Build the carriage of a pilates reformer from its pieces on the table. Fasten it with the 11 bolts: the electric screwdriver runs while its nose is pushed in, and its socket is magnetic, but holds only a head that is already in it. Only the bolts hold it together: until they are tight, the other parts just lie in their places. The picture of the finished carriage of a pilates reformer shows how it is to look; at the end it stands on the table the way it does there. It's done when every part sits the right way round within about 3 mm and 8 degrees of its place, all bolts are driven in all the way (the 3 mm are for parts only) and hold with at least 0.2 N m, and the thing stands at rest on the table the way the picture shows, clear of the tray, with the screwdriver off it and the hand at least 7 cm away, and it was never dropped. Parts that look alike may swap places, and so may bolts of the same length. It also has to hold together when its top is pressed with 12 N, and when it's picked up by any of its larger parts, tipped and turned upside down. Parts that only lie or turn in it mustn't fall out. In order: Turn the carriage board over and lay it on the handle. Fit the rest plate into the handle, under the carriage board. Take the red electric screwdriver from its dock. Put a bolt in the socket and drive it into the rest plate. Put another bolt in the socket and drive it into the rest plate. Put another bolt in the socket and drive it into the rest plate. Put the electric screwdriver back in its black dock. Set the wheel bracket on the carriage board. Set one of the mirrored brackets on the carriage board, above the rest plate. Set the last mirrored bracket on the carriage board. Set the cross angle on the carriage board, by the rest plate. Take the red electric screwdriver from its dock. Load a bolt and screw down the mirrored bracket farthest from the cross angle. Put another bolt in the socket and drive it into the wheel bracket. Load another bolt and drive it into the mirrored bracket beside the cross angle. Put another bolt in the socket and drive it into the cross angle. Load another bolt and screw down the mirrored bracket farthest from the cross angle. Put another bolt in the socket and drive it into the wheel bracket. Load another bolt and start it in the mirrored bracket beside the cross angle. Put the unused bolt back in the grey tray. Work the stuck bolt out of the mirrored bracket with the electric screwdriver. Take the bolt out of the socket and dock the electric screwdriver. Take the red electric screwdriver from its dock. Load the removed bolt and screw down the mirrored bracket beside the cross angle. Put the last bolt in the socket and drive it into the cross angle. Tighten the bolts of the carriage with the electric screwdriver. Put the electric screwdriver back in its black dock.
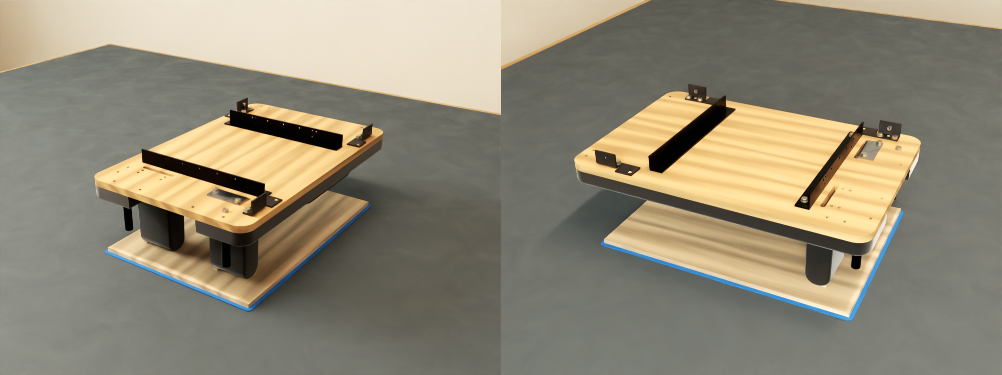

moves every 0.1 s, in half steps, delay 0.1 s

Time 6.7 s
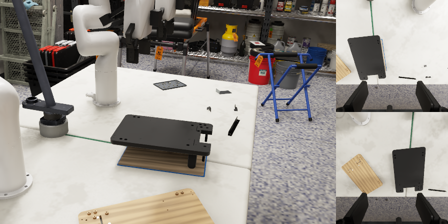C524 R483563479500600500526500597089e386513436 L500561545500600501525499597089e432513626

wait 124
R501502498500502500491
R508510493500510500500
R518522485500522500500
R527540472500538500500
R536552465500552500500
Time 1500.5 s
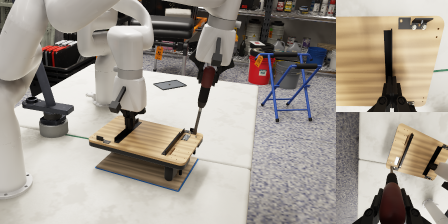C524 R532581498487599507401487505034e441527457 L475623501500600500407500537001e448515591

hold
hold
hold
R503502495
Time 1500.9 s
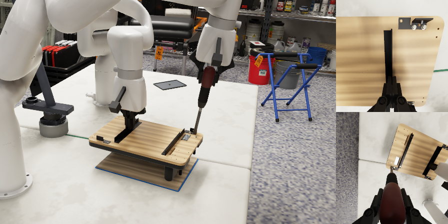C524 R532581498487599507401486505034e441527457 L475623501500600500407500537001e448515591

hold
hold
hold
hold
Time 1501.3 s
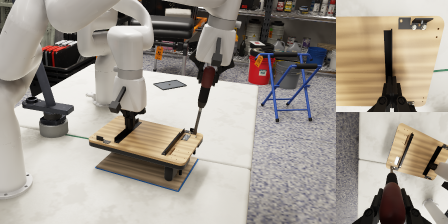C524 R532582498487599507401487505034e440527457 L475623501500600500407500537001e448515591

hold
hold
hold
hold
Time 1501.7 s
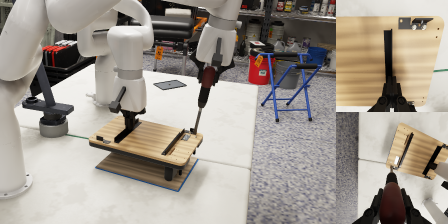C524 R532581498487599507401487505034e440527457 L475624501500600500407500537001e448515591

hold
hold
hold
hold
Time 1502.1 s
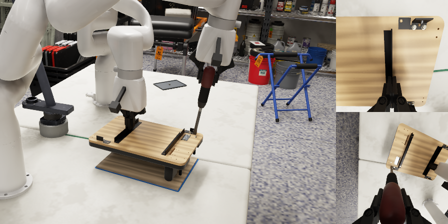C524 R532581498487599507401487505034e441527457 L475624501500600500407500537001e448515591

hold
hold
R499502495497500498500
R490502494497500494500 L495504501
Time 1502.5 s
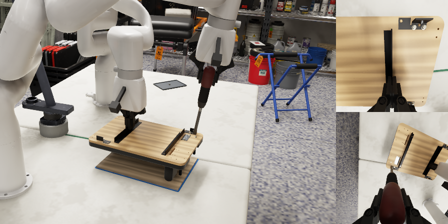C524 R531581498488599507401488505034e440526457 L475624501500600500407500537001e448515591

R482500495497500489500
R479500497495500488500 L496502500
R478502499495500488500 L497500501
R476502498496500486500
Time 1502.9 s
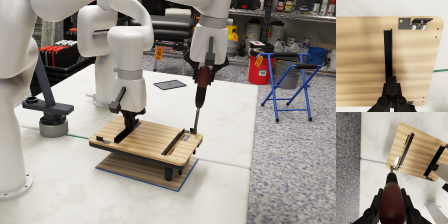C524 R528581498496600507400496505034e430520456 L475624501500600500407500537001e448515591

R475504500496500486500 L499500502
R472506500496500486500
R467506502495500488500 L502500501
R467510502495502488500
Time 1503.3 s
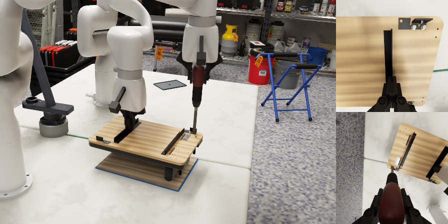C524 R523581497506600507400506505034e421516456 L474624501500600500407500537002e448515591

R471512502494502490500 L504500500
R478514502
hold
hold
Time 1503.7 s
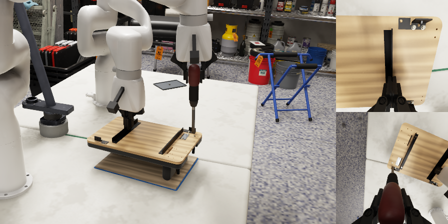C524 R521581496510599506401510505034e415514456 L474624501500600500408499539002e448515591

hold
hold
hold
hold
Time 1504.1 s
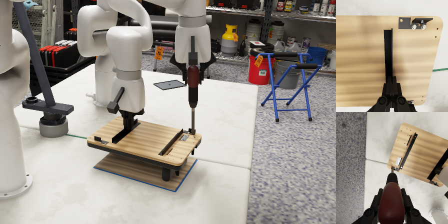C524 R521581497510599506401509506034e415514456 L474624501499600501408499538002e448515591

hold
R491510508
R491506508
hold
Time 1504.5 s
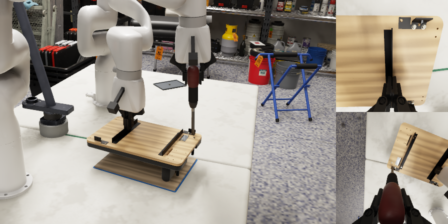C524 R521581497509599506401509506034e416514456 L474624501499600501408499538002e448515591

hold
hold
hold
hold
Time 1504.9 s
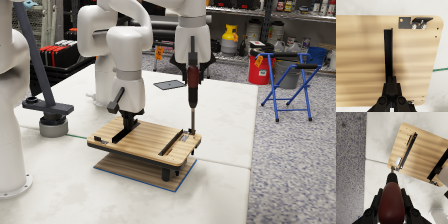C524 R521582497510599506401509506034e415514456 L474624501499600501408499538002e448515591

hold
hold
hold
hold
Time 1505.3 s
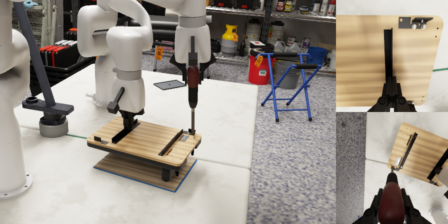C524 R521582497510599506401509506034e415514456 L474624501499600501408499539002e448515591

hold
hold
hold
hold
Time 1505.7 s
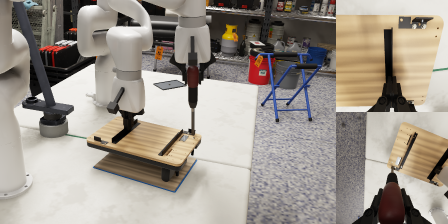C524 R521582497510599506401509506034e415514456 L473624501499600501408499539002e448515591

hold
hold
hold
hold
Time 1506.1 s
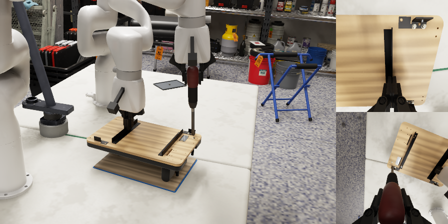C524 R521582497510599506401510506034e415514456 L474624501499600501408499539002e448515591

hold
hold
hold
hold
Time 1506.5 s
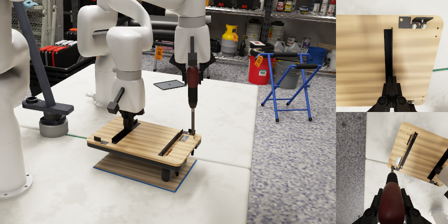C524 R521582497510599506401509506034e415514456 L474624501499600501408499539002e448515591

hold
hold
hold
hold
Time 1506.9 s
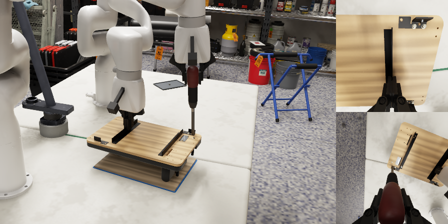C524 R521582497510599506401510506034e415514456 L474624501499600501408499539002e448515591

hold
hold
hold
hold
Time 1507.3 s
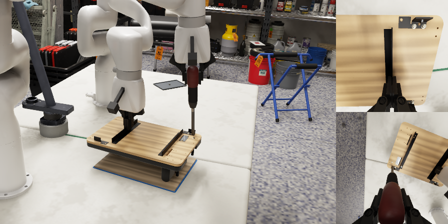C524 R521582497510599506401510506034e415514456 L474624501499600501408499538001e448515591

hold
hold
hold
hold
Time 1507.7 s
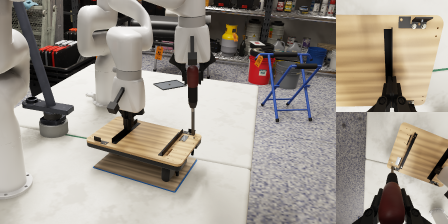C524 R521582497510599506401510506034e415514456 L474624501499600501408499538001e448515591

hold
hold
hold
hold
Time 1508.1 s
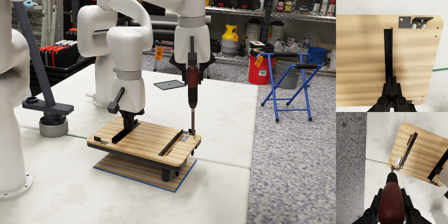C524 R521582497510599506401510506034e415514456 L474624501499600501408499539002e448515591

hold
hold
hold
hold
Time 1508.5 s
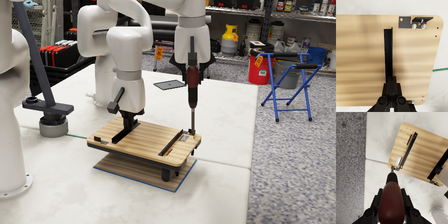C524 R521582497510599506401509506034e415514456 L474624501499600501408499538002e448515591

hold
R497504505496500502500
R507502504498500508500 L510496499
R518502501498500512500 L509496500
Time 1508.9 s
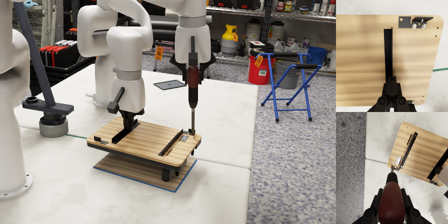C524 R522582497508599507400507505034e417515456 L474624501499600501408499538001e448515591

R522500501498500515500
R525500500498500515500 L507496499
R528500500499500518500 L504498500
R527500501500500516500 L504500500
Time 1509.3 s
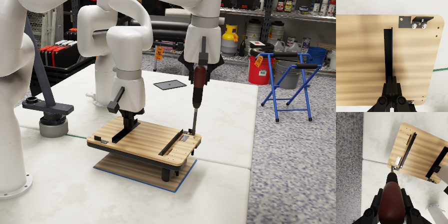C524 R527581497497600506400496506034e429519456 L474624501499600500408499538001e448515591

R529500502500498516500 L503502499
R531502502501498514500
R535504499502500517500 L499508502
R533506498501500519500 L494516506
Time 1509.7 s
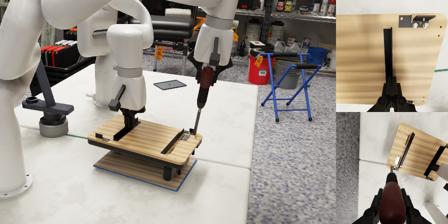C524 R532582498487599507401486505034e441527458 L475622500500600500407500536002e448514592

R535508495501500519500 L492518507
R529510494501500519500
R520510493
hold
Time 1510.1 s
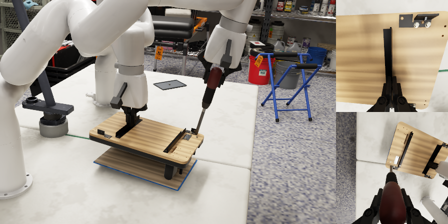C524 R537582498478597507403477505035e453540462 L476620499501600497407502536002e447514592

L480534514
hold
hold
R506506494
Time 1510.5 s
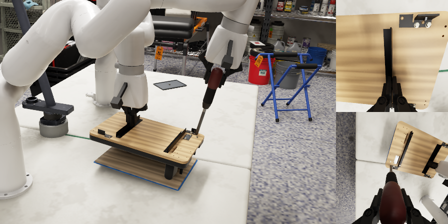C524 R537582498477597508403477506035e453540462 L476620499501600497407502535002e447514593

hold
hold
hold
hold
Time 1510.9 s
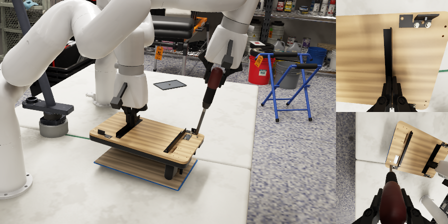C524 R537582498477597508403477506035e454540462 L476620499501600497407502536002e447514592

hold
hold
hold
hold
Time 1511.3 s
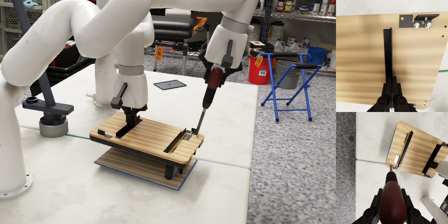C524 R537582498477597508403477506035e453540462 L476620499501600497407502536002e447514593

hold
hold
R505510491
R505508491
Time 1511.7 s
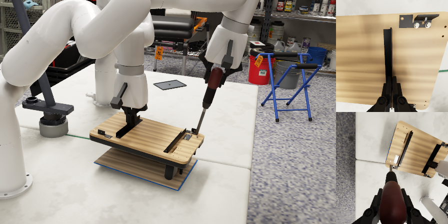C524 R537582498477597508403477505035e454540462 L476620499501600497407502536002e447514593

hold
hold
hold
hold
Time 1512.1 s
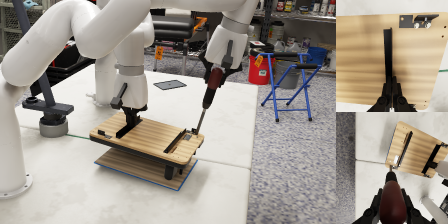C524 R537582498477597508403477506035e453540462 L476621499501600497407502536002e447514592

R507508492
hold
hold
hold
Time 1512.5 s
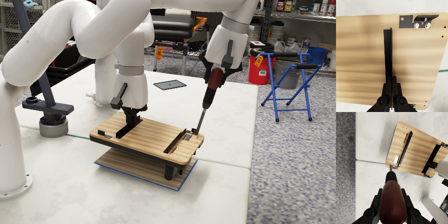C524 R537582498477597508403477506035e453540462 L476621499501600497407502536002e447514592

hold
hold
hold
hold
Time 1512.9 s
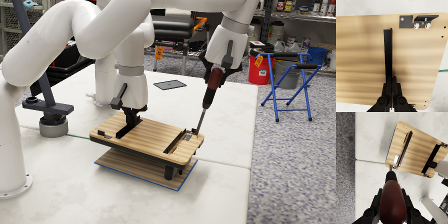C524 R537582498477597508403477506034e454541462 L476621499501600498407502536002e447514592

hold
hold
hold
hold
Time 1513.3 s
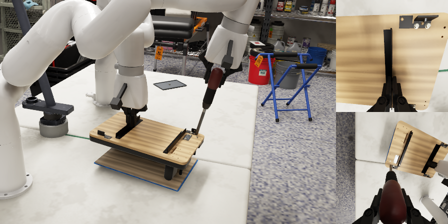C524 R537582498477597508403477506034e454540462 L476621499501600498407502536002e447514592

hold
hold
hold
hold
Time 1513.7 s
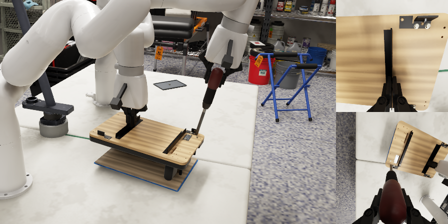C524 R537582498477597508403477506034e453540462 L476621499501600497407502536002e447514592

hold
hold
hold
R505510491
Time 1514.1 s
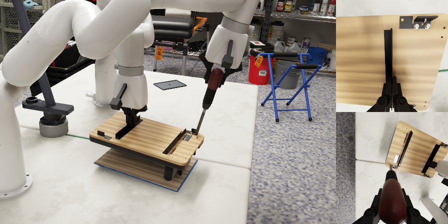C524 R537582498477597508403476506033e454541462 L476621499501600498407502537002e447514592

R507506492
R507508492
hold
hold
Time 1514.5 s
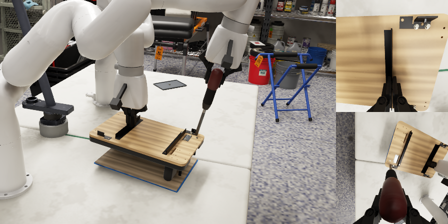C524 R538582498477597507403476506000e454541462 L474624501500600500408499538002e448514592

R505510487
hold
hold
hold
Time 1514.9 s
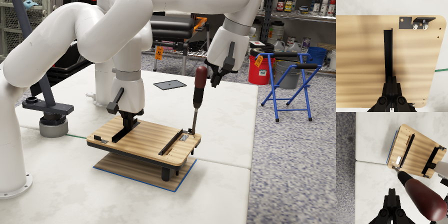C524 R538583497476597507403476505000e455543462 L473624501500600500408500538001e448515591

hold
hold
hold
hold
